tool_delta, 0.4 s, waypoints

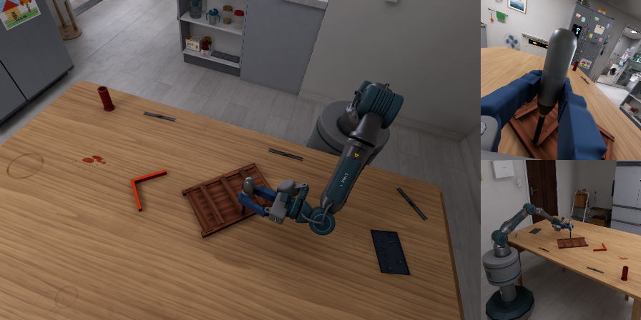R 80 729 456, -91 3 42, 42 0 91, 29. Base. Camera 887, 7 79 61, 100 -9 0

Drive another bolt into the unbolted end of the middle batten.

R497501501500500500471 B500500500
